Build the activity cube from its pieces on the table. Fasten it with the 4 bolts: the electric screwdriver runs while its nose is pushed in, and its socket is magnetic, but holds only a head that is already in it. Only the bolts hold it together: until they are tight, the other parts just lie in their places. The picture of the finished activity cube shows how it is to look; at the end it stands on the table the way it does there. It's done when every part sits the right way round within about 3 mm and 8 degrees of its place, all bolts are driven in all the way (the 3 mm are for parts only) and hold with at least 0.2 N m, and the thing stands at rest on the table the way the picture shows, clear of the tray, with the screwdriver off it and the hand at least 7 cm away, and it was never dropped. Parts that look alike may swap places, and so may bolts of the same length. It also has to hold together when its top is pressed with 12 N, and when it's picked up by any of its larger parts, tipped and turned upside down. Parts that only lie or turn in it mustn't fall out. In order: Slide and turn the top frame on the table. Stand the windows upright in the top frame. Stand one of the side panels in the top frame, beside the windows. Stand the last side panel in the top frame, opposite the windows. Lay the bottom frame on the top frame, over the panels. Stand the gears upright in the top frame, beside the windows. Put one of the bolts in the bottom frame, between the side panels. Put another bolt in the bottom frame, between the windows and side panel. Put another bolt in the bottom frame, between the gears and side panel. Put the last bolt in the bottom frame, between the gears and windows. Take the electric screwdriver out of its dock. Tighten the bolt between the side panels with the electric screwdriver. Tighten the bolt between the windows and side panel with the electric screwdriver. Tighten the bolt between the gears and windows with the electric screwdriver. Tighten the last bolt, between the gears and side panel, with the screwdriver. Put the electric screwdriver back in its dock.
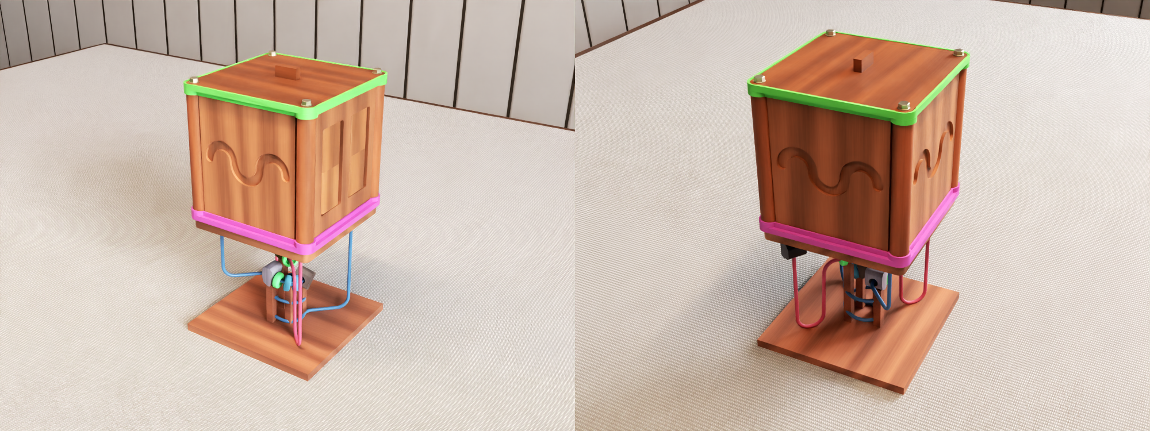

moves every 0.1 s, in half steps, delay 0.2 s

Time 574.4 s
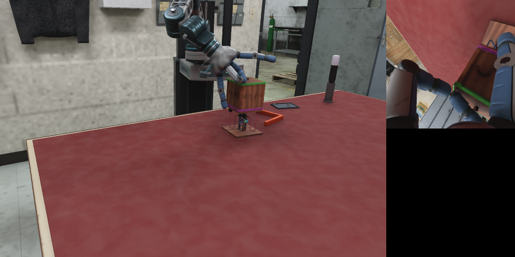C521 R554554499573566483522500598004t500488627i612500648m500511626r388500648e501483568

R503502500
hold
R502500501
hold
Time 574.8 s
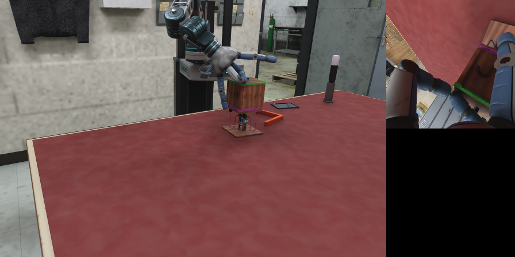C521 R555555499573566483522500598004t500488627i612500648m500511626r388500648e501483568

hold
Rt500501500
R500502500
hold
